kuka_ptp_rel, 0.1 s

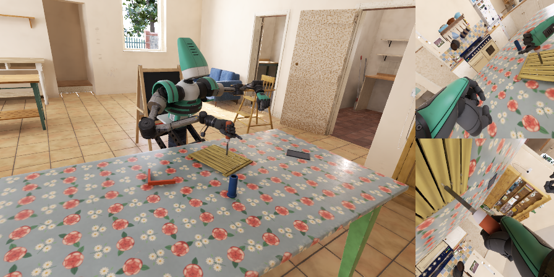R joints 54 52 -52 127 2 -51 -33, 605 -136 945, 93 -34 -11, 32 93 -20, 0, tips 33 78 95, 29 110 121, 6 34 71, -9 30 66, -21 28 65. L joints 82 76 -52 114 91 -56 1, 552 240 1008, 22 -14 -97, -79 55 -26, 3, tips 18 -34 107, 18 -60 108, 6 -43 74, -10 -40 66, -21 -39 59. Torso joints 169. Base. Camera 1310 -1151 1424, -61 69 -38, 73 68 6

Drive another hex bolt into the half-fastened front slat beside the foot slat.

R: PTP_REL {A1 2.03, A2 -1.54, A3 -1.07, A4 -3.01, A5 0.93, A6 0.88, A7 -0.63}
L: PTP_REL {A1 0.00, A2 -0.03, A3 -0.01, A4 -0.05, A5 0.00, A6 0.00, A7 -0.02}
L: GRIP(2.7)
